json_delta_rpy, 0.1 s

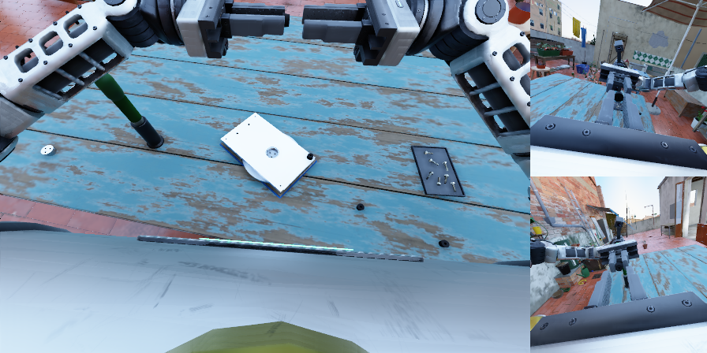R 421 -38 1076, 0 100 0, 100 0 0, 27. L 421 11 1076, 0 -100 0, -100 0 0, 15. Base. Head 4 64. Camera 102 4 1228, 44 3 -90, 7 -100 0

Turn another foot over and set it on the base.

{"right": {"position": {"x": 0.5, "y": 4.1, "z": 0.1}}, "left": {"grip": 0.00}}
